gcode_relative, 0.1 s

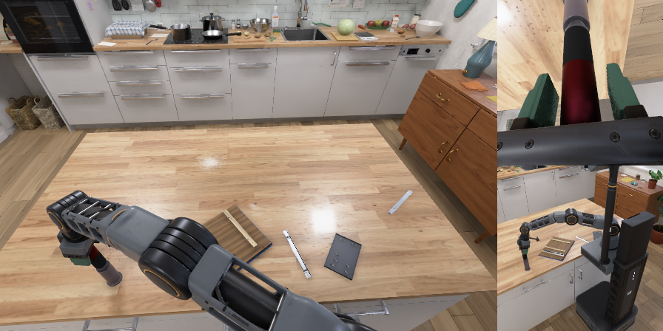R 387 586 197, 1 25 -97, -100 1 -1, 56. Base. Camera 23 161 829, 73 -5 -68, -7 -100 0

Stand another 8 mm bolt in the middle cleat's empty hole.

G91 G1 X-0.1 Y-0.8 Z6.8
